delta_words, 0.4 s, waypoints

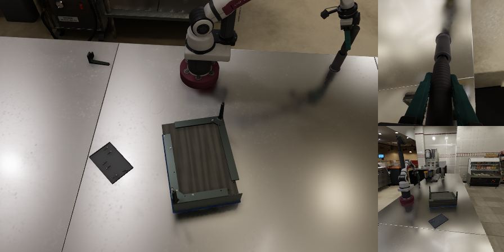R 651 958 1012, 37 91 -17, 42 0 91, 32. Camera 1108, 0 84 54, 100 0 0

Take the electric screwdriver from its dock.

R right 2 up 68 near 1 close 32
